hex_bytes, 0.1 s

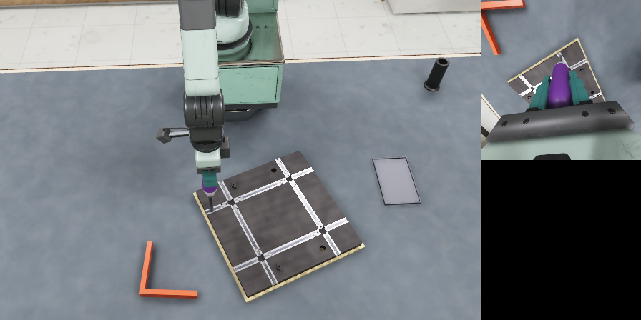R -69 888 599, -1 100 0, -10 0 100, 34. Camera 1071, 0 81 58, 100 0 0

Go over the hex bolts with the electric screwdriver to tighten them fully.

800800800800800800BD3
